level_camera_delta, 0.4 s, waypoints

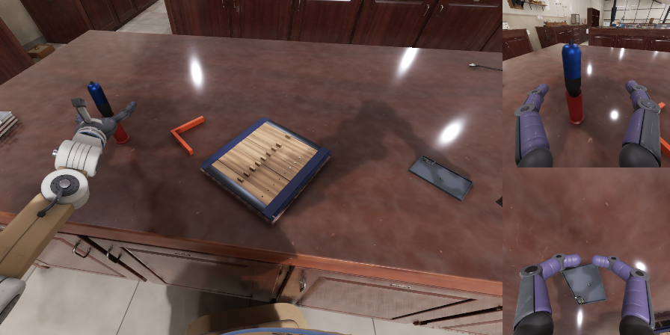R 634 481 292, 0 100 0, -92 0 -39, 14, tips 0 -16 130, 0 15 131. L -414 388 540, -23 17 96, 97 -4 24, 123, tips 0 70 146, 0 -69 147. Base. Head -8 50. Camera 545, 0 77 64, 100 0 0

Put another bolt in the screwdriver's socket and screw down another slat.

R500500500500500500499t500500500i500500500 L492507526503500503452t500480504i500529504 B500500500
